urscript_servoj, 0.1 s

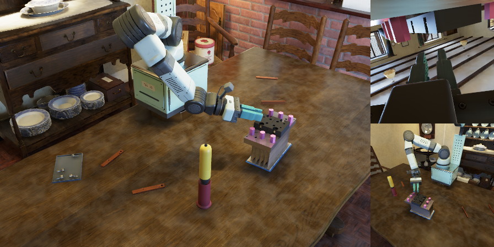R joints 63 65 39 131 110 45 -20, 461 -40 191, 76 61 -23, -63 77 -1, 17. Camera 1024 -1010 877, -57 61 -55, 73 68 0
servoj([1.0943, 1.1311, 0.6812, 2.2884, 1.9252, 0.7864, -0.3514])
rq_move(209)

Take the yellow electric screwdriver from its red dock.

servoj([1.0958, 1.0182, 0.6689, 2.2994, 1.9409, 0.7445, -0.3934])
rq_move(196)
